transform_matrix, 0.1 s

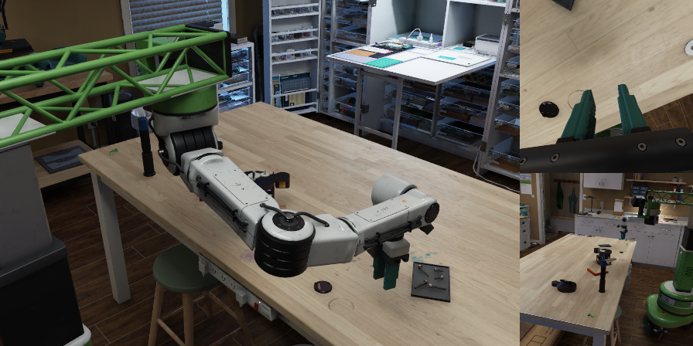R 572 -380 121, 0 1 -100, -43 -90 -1, 32. Base. Camera -340 -873 896, 64 63 -44, 69 -72 -2
matrix: 0.904 -0.427 0.001 0.572 -0.427 -0.904 0.006 -0.380 -0.001 -0.006 -1.000 0.121; gripper: 0.032
base: 0.000 0.000 0.000

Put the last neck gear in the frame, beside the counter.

matrix: 0.841 -0.542 0.003 0.554 -0.542 -0.841 0.001 -0.432 0.002 -0.003 -1.000 0.112
